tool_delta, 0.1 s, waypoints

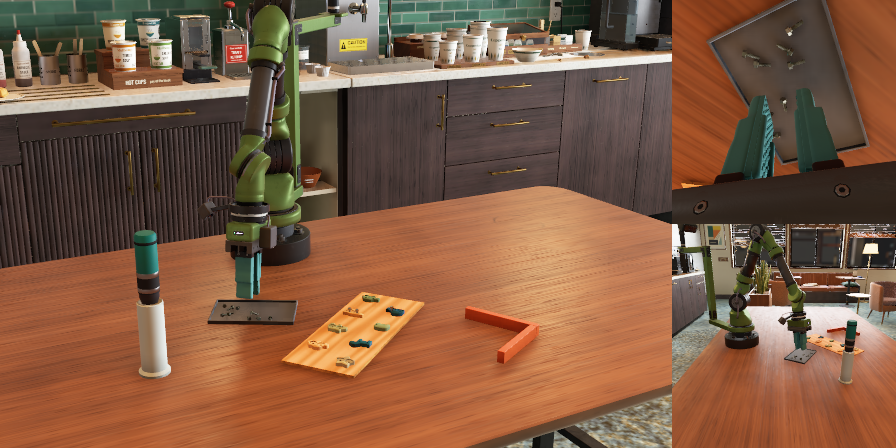R -156 558 1401, -4 99 -14, 27 14 95, 21. Camera 605, 0 30 95, 100 0 0

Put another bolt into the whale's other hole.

R500499502500500500490
